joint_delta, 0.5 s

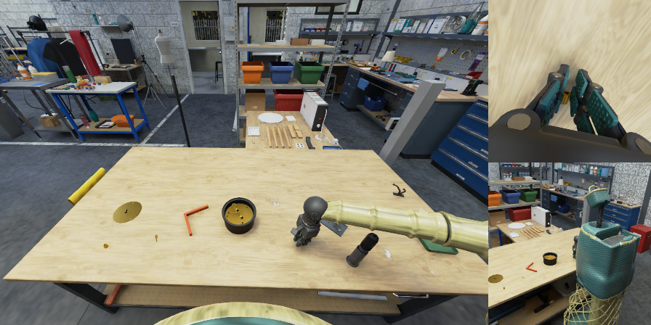R joints 74 62 81 126 71 74 -36, 543 -242 39, 0 4 -100, 97 23 1, 14. Torso joints 692. Base. Camera 136 1 794, 79 2 -61, 3 -100 0

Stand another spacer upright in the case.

R479554550500605395516495 T501 B500500500
